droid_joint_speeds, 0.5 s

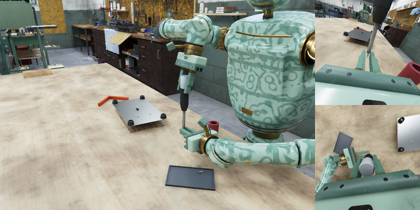R joints 113 13 -88 100 122 -112 123, 501 0 993, 26 0 -96, 0 -100 0, 31. L joints 45 30 -51 85 145 -60 105, 499 11 829, 0 -100 -10, -100 0 0, 13. Torso joints 239. Base. Camera 958 655 1251, -44 -82 -37, -88 48 -2

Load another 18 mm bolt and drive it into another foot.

[0.01, 0.00, 0.00, -0.01, 0.01, 0.00, 0.00, 1.00, -0.01, 0.02, 0.02, 0.01, 0.02, -0.02, -0.01, 0.89, 0.000, 0.000, 0.000, 0.000]
